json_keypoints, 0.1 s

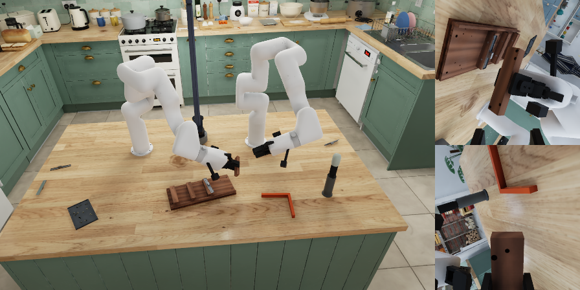R 429 155 157, 0 88 -47, -29 -45 -84, 23. L 406 277 203, 0 -93 -36, 50 -31 81, 37. Camera 1444 44 1028, -80 4 -60, 7 100 -3
{"right": {"points": [429.0, 49.0, 213.2, 434.8, 164.6, 174.8, 422.5, 145.3, 138.7]}, "left": {"points": [406.0, 388.4, 246.4, 420.1, 267.5, 226.2, 391.6, 285.6, 179.8]}}

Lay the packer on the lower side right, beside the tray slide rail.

{"right": {"points": [426.4, 58.3, 223.9, 428.0, 153.1, 149.6, 424.7, 139.7, 135.1]}, "left": {"points": [405.8, 373.6, 269.5, 420.0, 263.4, 215.7, 391.5, 294.0, 176.3]}}
